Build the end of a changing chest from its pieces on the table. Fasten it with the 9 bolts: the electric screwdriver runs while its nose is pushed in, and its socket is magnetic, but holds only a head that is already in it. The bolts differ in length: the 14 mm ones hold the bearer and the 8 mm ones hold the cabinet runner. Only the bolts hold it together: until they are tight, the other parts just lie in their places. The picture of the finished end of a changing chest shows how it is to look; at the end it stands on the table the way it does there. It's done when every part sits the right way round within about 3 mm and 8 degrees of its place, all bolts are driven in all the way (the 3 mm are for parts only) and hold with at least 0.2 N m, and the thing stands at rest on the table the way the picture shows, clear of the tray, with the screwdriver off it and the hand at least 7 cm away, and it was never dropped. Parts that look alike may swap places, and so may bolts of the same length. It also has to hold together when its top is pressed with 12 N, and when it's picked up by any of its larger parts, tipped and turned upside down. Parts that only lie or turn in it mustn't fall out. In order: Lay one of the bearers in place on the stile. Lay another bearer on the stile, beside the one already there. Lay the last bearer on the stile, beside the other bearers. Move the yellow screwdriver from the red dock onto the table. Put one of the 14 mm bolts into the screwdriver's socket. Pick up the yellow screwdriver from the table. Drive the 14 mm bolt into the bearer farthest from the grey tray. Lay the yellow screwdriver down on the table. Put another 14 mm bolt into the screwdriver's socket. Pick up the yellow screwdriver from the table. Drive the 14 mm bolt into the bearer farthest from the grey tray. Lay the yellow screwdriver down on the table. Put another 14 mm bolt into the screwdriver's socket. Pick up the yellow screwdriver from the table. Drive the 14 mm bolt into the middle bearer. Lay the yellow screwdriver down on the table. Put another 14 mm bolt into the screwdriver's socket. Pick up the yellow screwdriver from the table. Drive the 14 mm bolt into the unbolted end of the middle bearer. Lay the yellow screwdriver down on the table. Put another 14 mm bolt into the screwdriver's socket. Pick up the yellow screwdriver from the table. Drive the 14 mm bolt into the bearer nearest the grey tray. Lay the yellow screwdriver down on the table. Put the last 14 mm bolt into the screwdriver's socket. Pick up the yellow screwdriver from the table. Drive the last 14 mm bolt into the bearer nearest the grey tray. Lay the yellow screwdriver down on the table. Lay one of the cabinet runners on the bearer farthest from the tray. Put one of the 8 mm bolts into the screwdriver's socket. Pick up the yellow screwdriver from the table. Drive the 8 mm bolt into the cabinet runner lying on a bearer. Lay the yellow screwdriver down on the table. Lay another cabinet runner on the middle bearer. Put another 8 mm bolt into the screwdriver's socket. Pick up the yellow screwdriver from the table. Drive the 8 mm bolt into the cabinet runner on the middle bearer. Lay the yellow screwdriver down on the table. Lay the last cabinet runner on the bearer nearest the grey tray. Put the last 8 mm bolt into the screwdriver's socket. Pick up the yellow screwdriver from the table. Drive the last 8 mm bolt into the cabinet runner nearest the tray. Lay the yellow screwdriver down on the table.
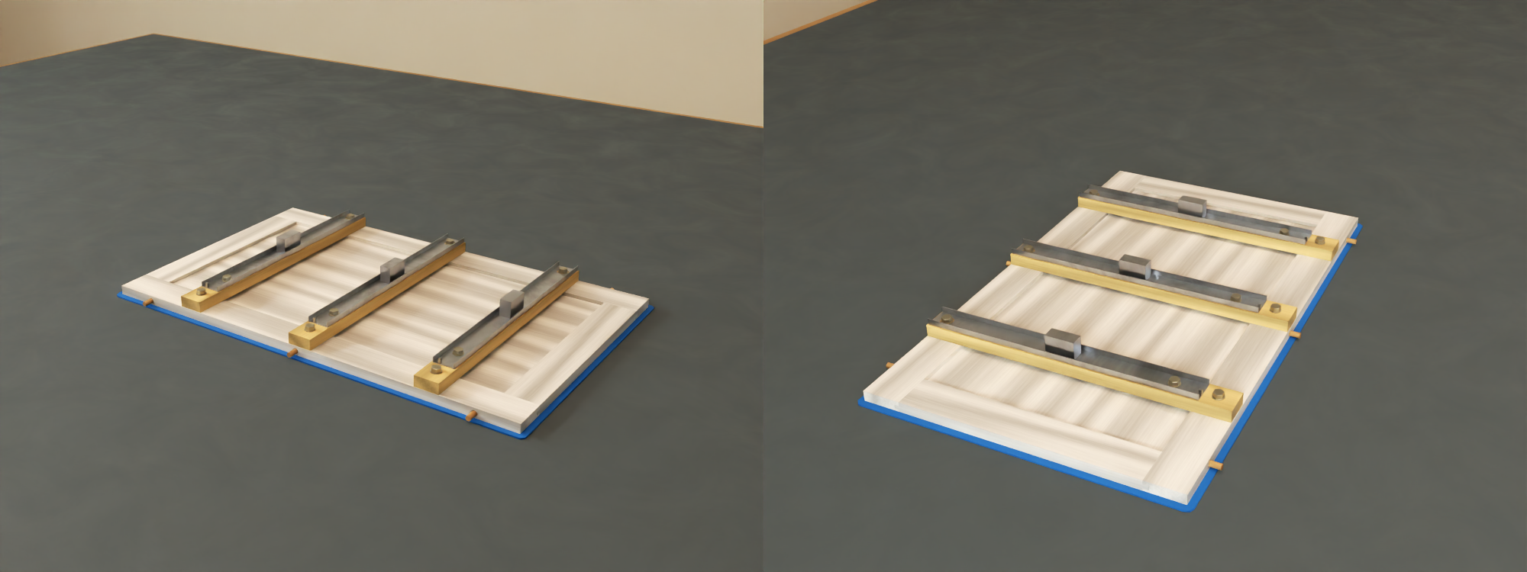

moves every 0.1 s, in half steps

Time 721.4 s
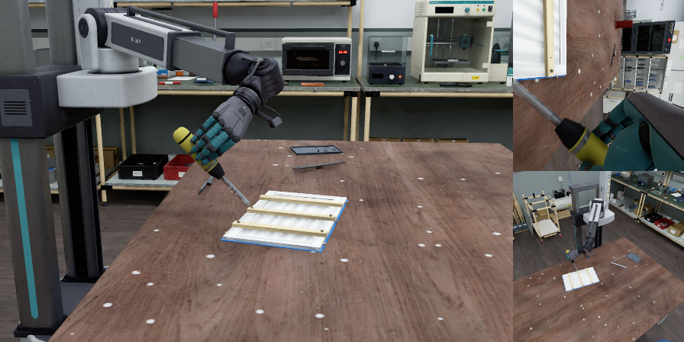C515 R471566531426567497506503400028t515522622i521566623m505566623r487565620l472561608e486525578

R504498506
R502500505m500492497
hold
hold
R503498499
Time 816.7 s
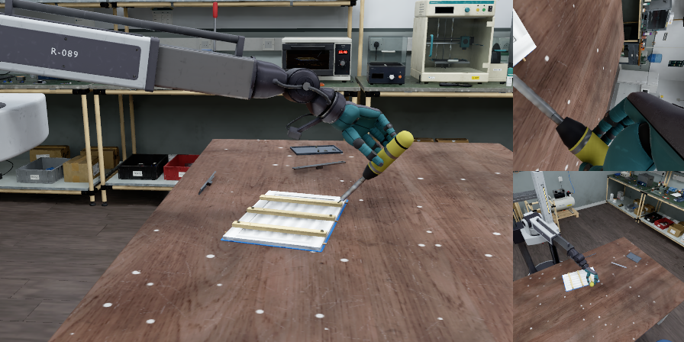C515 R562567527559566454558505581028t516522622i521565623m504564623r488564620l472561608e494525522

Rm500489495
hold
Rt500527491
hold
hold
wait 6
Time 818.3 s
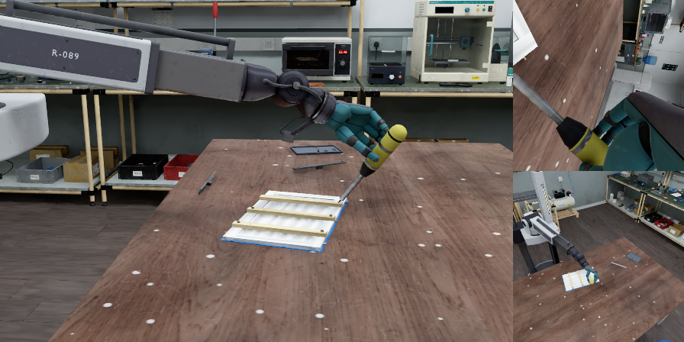C515 R560565529564558451558505581028t516522622i521565623m504564623r488564620l472561608e489527525

R473484518484500478500
R471486521482500477500
R470486523479500476500
R469490525480500474500
R468492524480500474500
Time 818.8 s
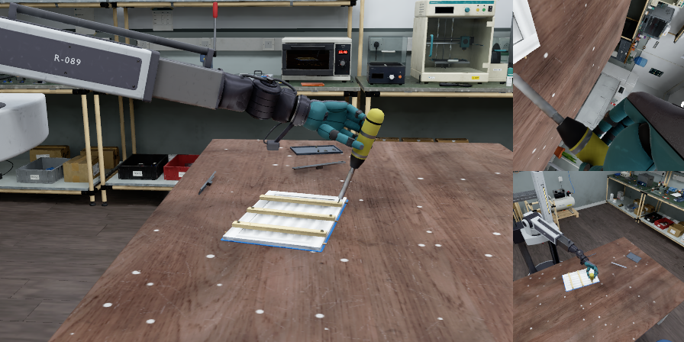C515 R552560535575533442559506580028t515522622i521565623m503564623r488564620l472561608e476533533

R468494524480500474500
R468496524479500476500
R471498521481500477500
R475498519484500478500
R478500516487500482500
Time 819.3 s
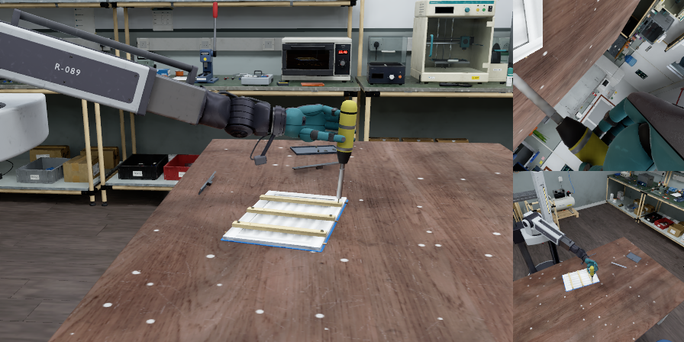C515 R545559541579507439560507580028t516522622i521565623m503564622r488564620l472561608e466542540

R485500512489500486500
R490500506491500491500i499490498
hold
hold
R501498498
Ri500489497
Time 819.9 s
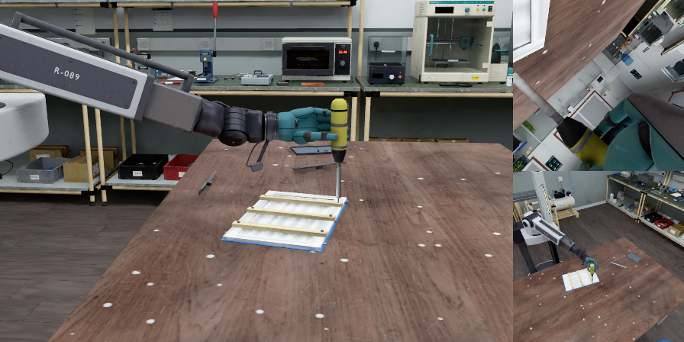C515 R541558543579496439561507579028t516522622i521565623m503564623r488564620l472561608e464545542

hold
hold
hold
hold
hold
Rt499526491
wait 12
R501500498
hold
R501502498
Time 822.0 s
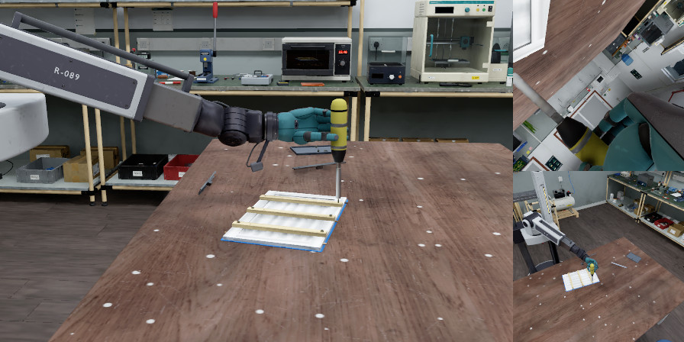C515 R541558543579496439561507579028t516522622i521565623m503564622r488564620l472561608e464546542

R501504498t498526491i500490498
R501504498
R501502498
hold
R501500498i499489497
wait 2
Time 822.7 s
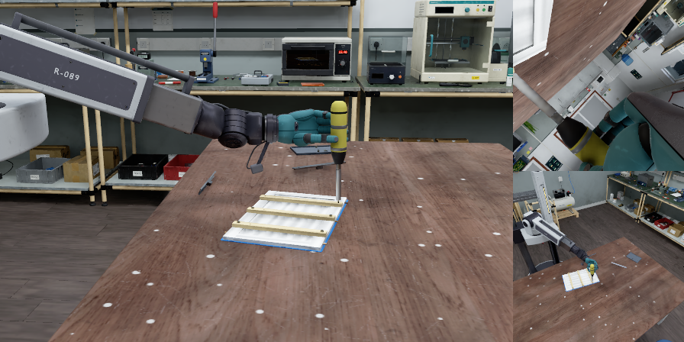C515 R541560543579496439561507579028t515522622i520565623m503564623r488564620l472561608e464547542

Ri500489498
hold
hold
hold
Ri500489497
hold
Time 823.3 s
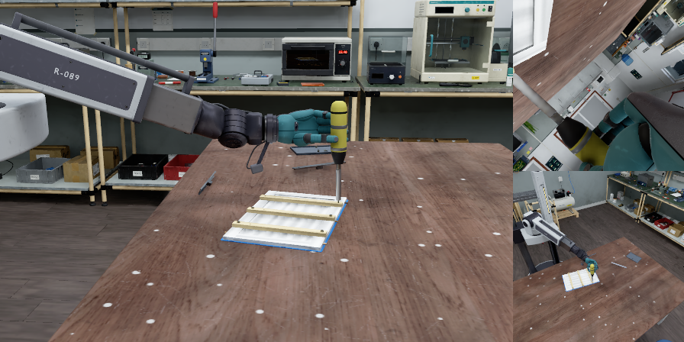C515 R541560544579496439561507579028t515522622i521565623m503564623r488564620l472561608e464547542

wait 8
Rr500496499
hold
hold
hold
Rm501489496
Rt500531488i499487497m501488495
R501502498t501539483i499482495m501485494r500494498
R501504498t502540482i499481495
R501506498i500481494
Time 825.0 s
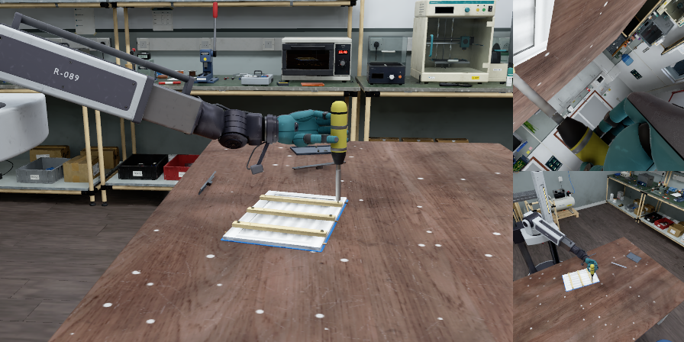C515 R541560543579496439561507579027t515523622i520565623m504564623r487564620l472561608e464547542

R501506498m501484493
Ri500480494
Ri499481494
R501506498
hold
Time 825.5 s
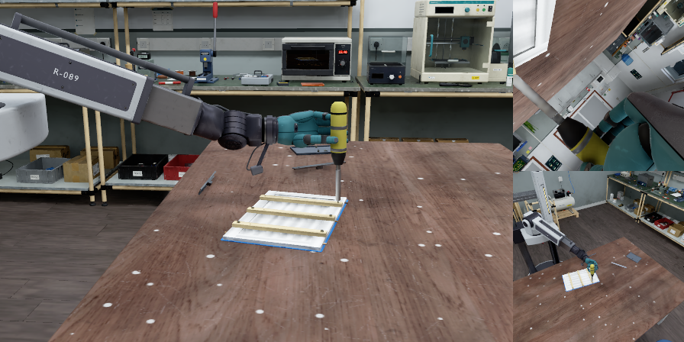C515 R541560544579495439561507579027t515523622i520565623m503564623r487564620l472561608e464548542

hold
hold
R504504497
hold
R501506498
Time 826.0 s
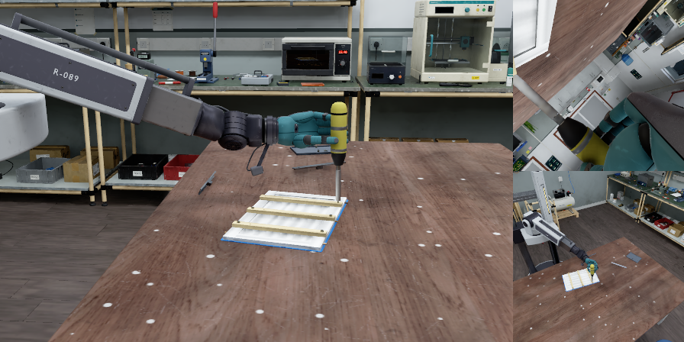C515 R541561543579495439561507579027t514523622i520565623m503564623r487564620l472561608e464548542

R501506498
hold
hold
hold
hold
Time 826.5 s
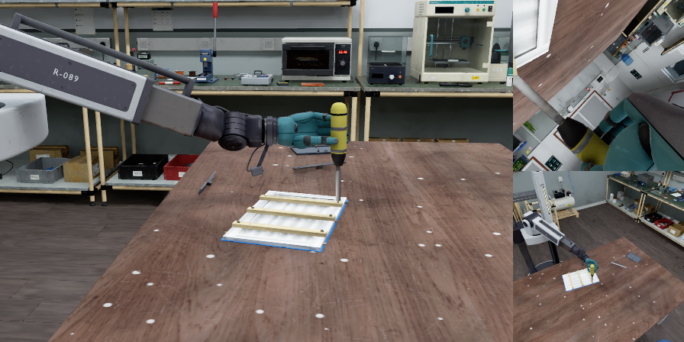C515 R541561543579495439561507579027t514523622i520565623m503564623r487564620l472561608e464548542

hold
R501506498
hold
hold
hold
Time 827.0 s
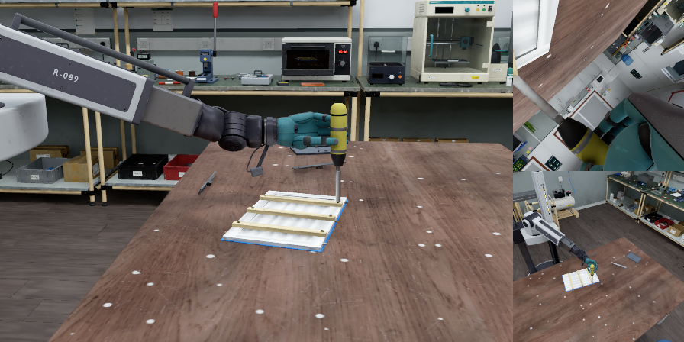C515 R541561543579495439561507579027t514523622i520565623m503564623r487564620l472561608e464548542

hold
hold
R503506499
hold
hold
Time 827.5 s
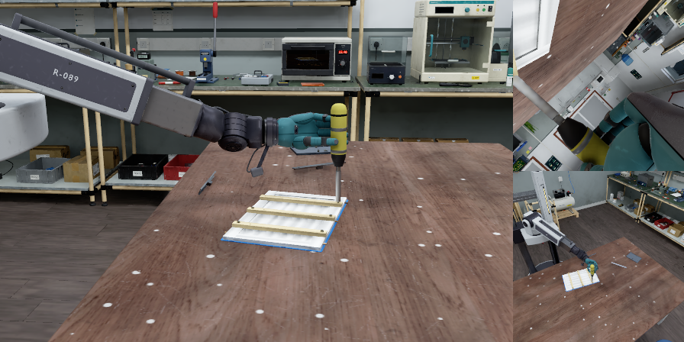C515 R541561544579495439561507579027t514523622i520565623m503564623r487564620l472561608e464548542

R502504496t504540482
hold
hold
hold
R501504498
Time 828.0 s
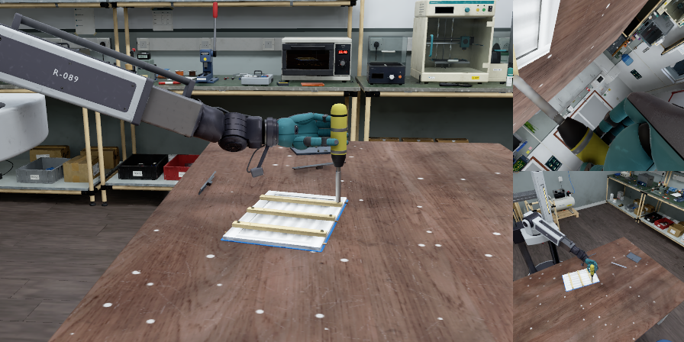C515 R541561543579495439561507579027t514523622i520565623m503564623r487564620l472561608e464548542

hold
hold
hold
hold
R501506498
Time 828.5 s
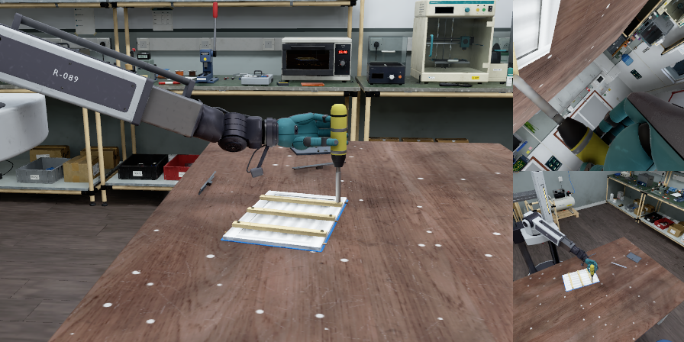C515 R541561543579495439561507579027t514523622i520565623m503564623r487564620l472561608e464548542

hold
hold
hold
hold
hold
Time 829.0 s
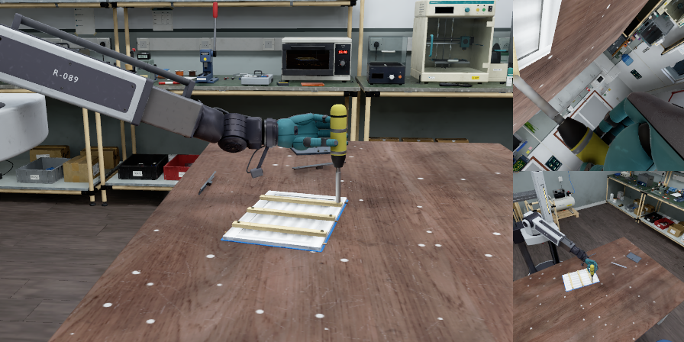C515 R541562543579495439561507579027t514523622i520565623m503564623r487564620l472561608e464549542

hold
hold
hold
hold
R503504499t505541480i500482495
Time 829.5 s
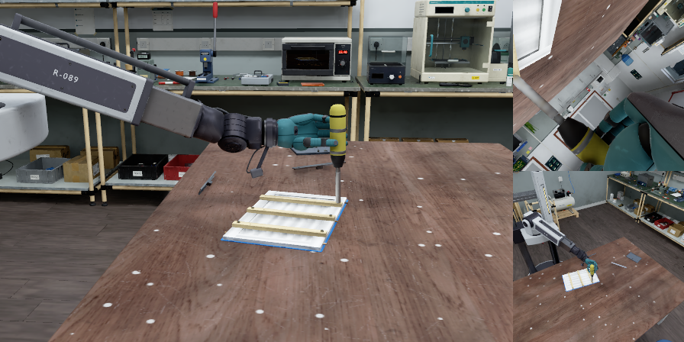C515 R541562543580495440561507579027t514522622i520564623m503563622r487563620l472561608e464549542

Rr501496499
Rt505543479
R501506498t505541480i500481494r501494498
hold
Ri500480494
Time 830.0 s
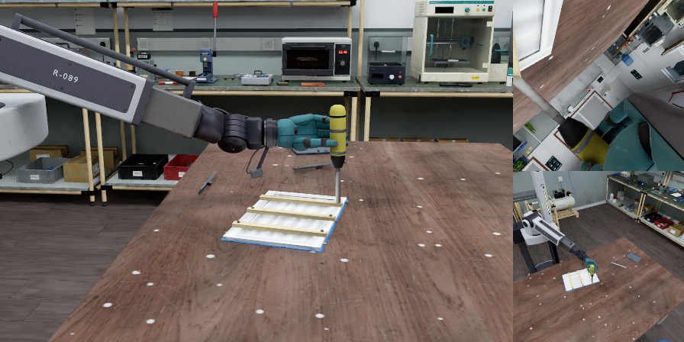C515 R541562543579495439561507579026t514523622i520565623m503564623r488564620l472561608e464549542

hold
hold
hold
hold
hold
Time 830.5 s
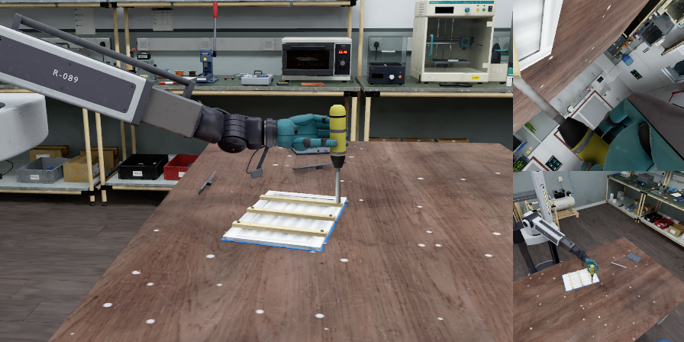C515 R541562543579495439561507579026t514523622i520565623m503564623r488564620l472561608e464549542

hold
Rt505538482i500482495r500494498
R503500499t504535485i500484496m501486494r500495499
R504498497t504533487i500486496
R505496496501500503500t504531488m501487494
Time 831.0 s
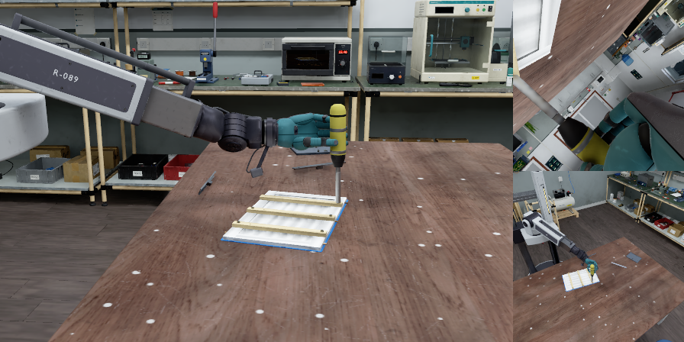C515 R541562543579496439561507579027t514523622i520565623m503564623r487564620l472561608e464548542

R506494492504500505500t503530489i500487497m501487495
R516494486512500513500t503529490i500488497m501488495
R527494478516502522500t502528490
R532496473520502526500t502527490
R532498473523500525500i500489497
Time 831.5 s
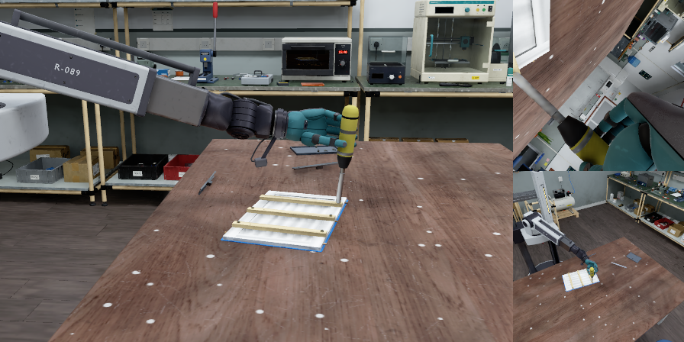C515 R546561539578513439561508579027t516522622i521565623m504564623r487563620l472561608e469541539

R533500474523500525500t501527491
R534502473520500526500i500490498
R531502475519500523500m501489495
R523498481517500520500t501526491
R514490487510500512500
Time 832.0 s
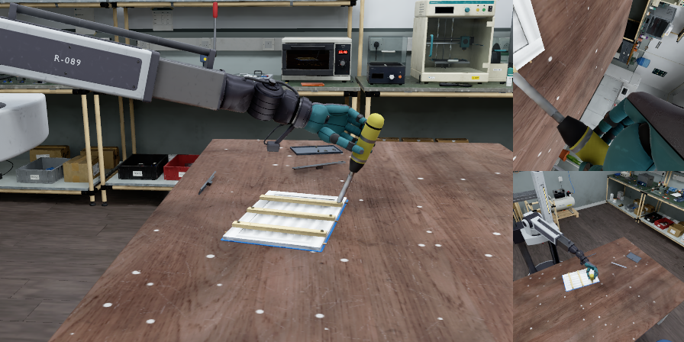C515 R554563533572540444559507581027t516523622i521566623m504564622r487563620l472561608e479531531

R505482496504498505500t500526491i500488497
R500478500m500489496
R500478500t498526491
R501486498
hold
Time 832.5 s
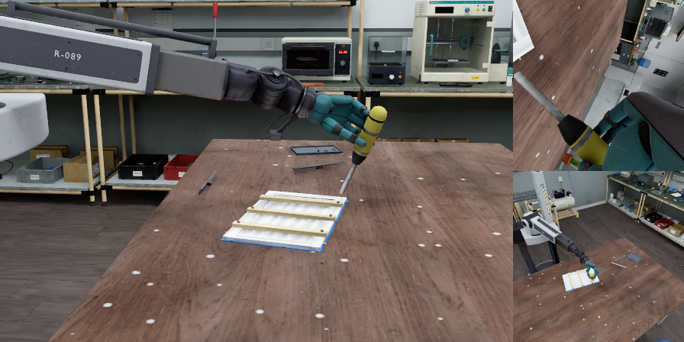C515 R554559533572543445558507581027t517523622i521566623m504563623r487562620l472561608e480527531

R499498497
Rt498526491
hold
Rt497526491
R500498500r501497499
R495488504504502502500
R491478513504504505500
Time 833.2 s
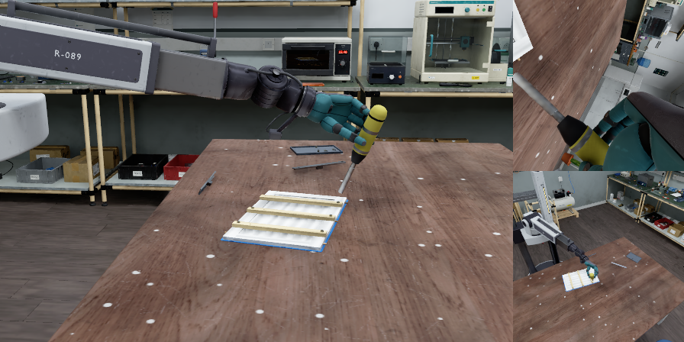C515 R554558534572543445558506581027t516523622i522566623m504564623r488563620l472561608e480526531

R479468528508506511500
R469464543512508515500
R460478556515510519500
R457498563519512521500
R455514567520514522500
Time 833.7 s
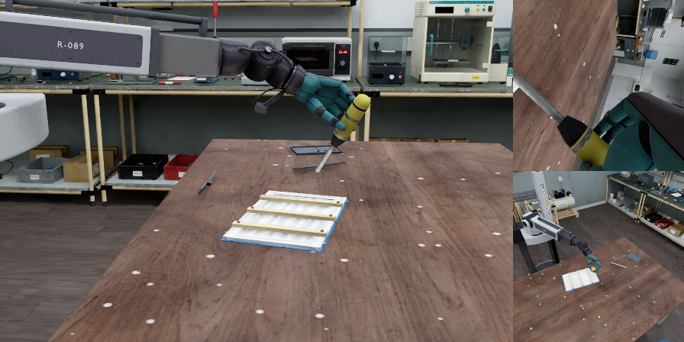C515 R545553546560559446564506577027t516523622i522566623m504564623r488563620l472561608e476516542

R455520567520514522500
R456522569521512520500
R456522569523512521500
R457524568523514521500
R455528567523514521500
